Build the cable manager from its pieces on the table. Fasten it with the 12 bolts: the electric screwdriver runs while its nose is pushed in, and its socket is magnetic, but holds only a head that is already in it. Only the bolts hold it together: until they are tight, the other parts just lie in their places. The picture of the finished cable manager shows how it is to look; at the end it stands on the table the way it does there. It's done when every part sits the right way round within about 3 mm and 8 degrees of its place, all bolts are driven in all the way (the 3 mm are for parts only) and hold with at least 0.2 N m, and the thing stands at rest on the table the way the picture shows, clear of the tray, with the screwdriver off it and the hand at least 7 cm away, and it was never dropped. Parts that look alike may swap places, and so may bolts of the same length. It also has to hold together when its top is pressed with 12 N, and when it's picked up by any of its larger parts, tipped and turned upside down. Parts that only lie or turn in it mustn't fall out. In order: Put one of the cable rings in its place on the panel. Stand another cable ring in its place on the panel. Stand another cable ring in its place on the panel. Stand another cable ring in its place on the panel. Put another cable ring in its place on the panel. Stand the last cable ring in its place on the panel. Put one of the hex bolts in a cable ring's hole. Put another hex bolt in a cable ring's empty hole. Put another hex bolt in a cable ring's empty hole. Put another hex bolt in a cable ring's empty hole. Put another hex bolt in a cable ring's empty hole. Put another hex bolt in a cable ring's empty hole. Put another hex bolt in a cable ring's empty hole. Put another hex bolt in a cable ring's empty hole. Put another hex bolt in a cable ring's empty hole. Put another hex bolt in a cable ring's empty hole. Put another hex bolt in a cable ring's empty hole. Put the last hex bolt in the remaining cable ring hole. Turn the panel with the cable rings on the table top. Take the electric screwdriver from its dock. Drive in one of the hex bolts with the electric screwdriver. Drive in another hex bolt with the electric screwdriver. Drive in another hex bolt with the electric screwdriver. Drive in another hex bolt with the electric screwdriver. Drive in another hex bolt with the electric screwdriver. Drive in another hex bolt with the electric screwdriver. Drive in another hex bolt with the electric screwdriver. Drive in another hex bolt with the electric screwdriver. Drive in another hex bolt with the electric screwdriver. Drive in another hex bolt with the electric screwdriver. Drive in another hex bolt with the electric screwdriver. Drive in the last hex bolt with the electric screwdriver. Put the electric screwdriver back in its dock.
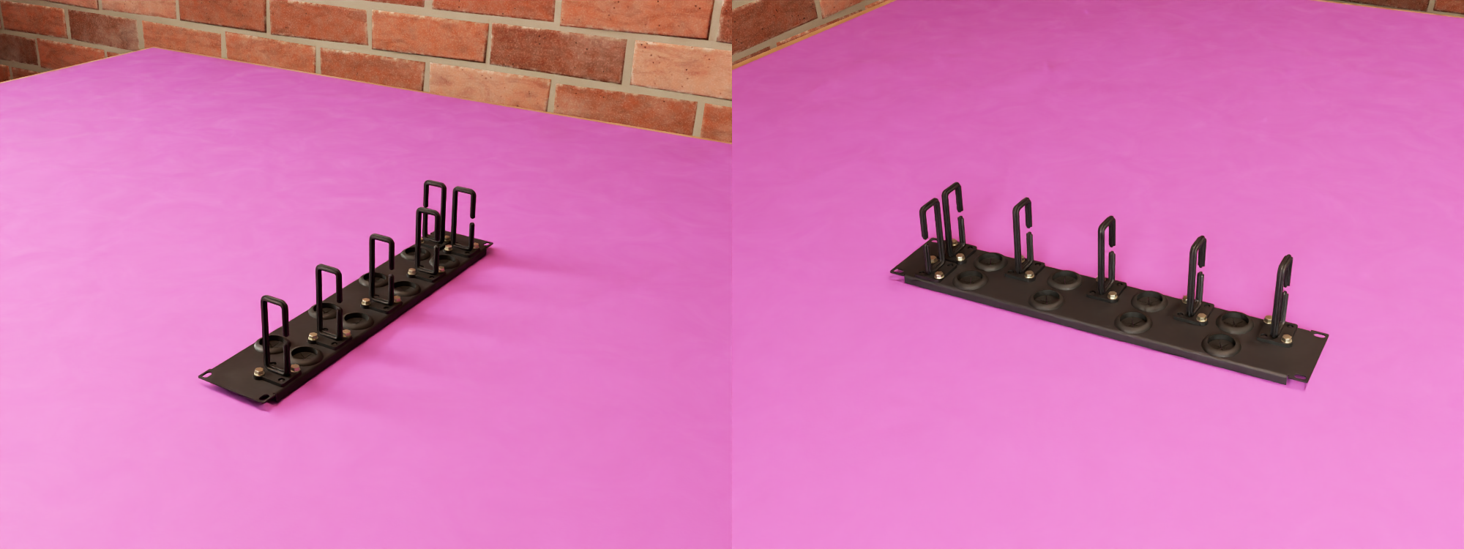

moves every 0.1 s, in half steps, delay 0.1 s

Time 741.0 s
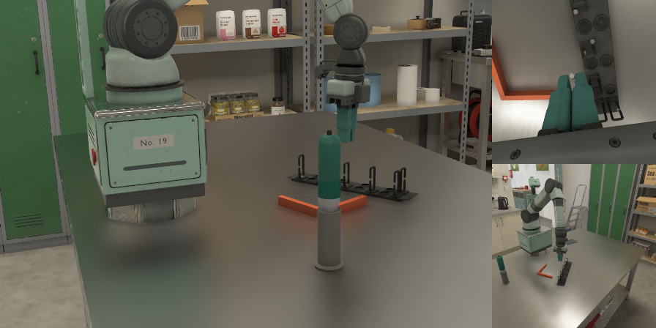C515 R555580597493600502567503574006e511457606

R568504455516496510500
R555516465511496508500
R537538480509498505500
R521558491
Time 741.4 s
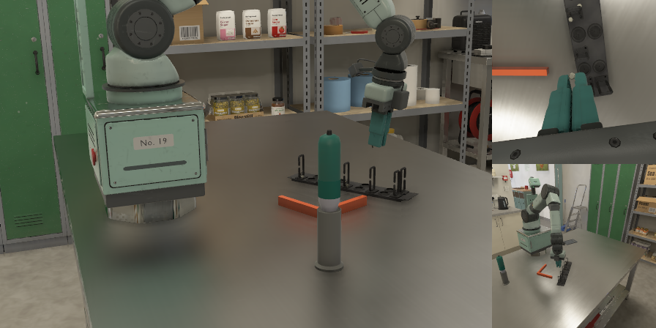C515 R567584589487599511565500576006e521466597

R508572497502500500500
R500576500
R498568502e525544488
R497554507500500500500
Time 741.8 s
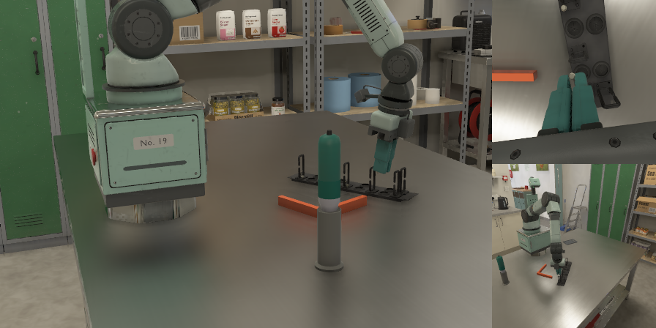C515 R568599589486598512564500576006e528476595

R499536504
R498522502
hold
hold
